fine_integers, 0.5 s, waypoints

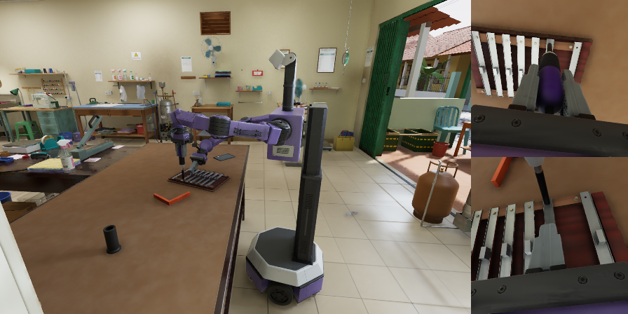R 583 176 51, 13 85 -52, 99 -15 0, 0. L 593 257 180, 1 -1 -100, 97 -23 1, 30. Base. Camera -65 1325 581, 29 -90 -33, -95 -30 0
58266,17611,5142,-17334,-14986,-9811,0,59259,25722,17959,24580,19390,77,3048,0,0,0

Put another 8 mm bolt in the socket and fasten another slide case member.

58360,17606,4644,-17407,-15025,-9717,0,59398,25842,17329,24602,19412,-19,0,-1,-1,-2
